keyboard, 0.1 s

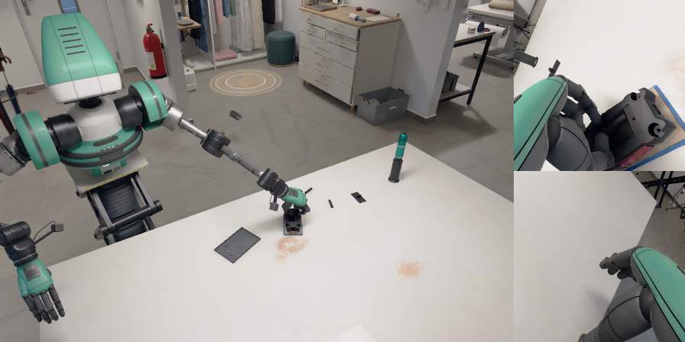R -614 876 633, 0 100 0, 61 0 -79, 96, tips 15 -12 123, 21 106 124, 4 106 125, -13 107 122, -28 104 102. L 116 946 1043, 1 98 21, -100 1 1, 7, tips 17 -30 107, 18 -59 107, 7 -45 63, -10 -43 56, -22 -42 51. Base. Camera 1738, -2 58 82, 100 4 0

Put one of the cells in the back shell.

L> r6 x1 thumb 0 -1 0
